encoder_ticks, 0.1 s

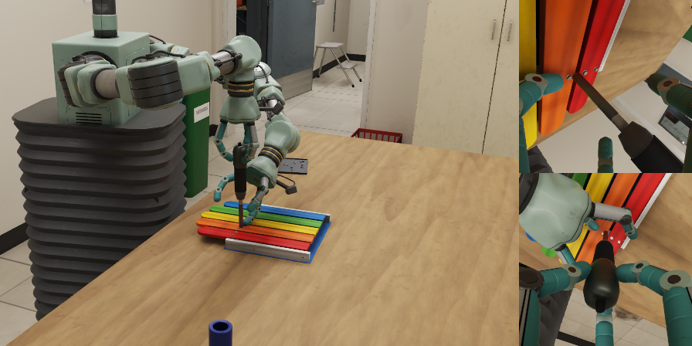R joints 104 49 -93 119 -117 114 -44, 426 -229 976, 1 -1 -100, -23 -97 1, 28, tips 0 -25 144, 17 10 143, -20 10 143. L joints 84 -2 -111 70 -42 49 -35, 425 -230 842, -38 -71 -59, 63 -66 40, 96, tips 0 56 146, 48 -28 146, -49 -29 146. Torso joints 310. Base. Camera 621 -1565 1421, -10 94 -34, 99 12 2
3233,2608,992,3401,721,3341,1542,28,0,-25,144,17,10,143,-20,10,143,3004,2028,786,2840,1572,2603,1648,96,0,56,146,48,-28,146,-49,-29,146,310,0,0,2048

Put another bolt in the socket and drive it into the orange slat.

3255,2610,998,3404,734,3359,1535,13,-1,-10,138,4,3,135,-2,-3,133,3012,2043,790,2850,1572,2612,1644,78,0,46,146,37,-22,145,-38,-23,146,310,0,0,2048
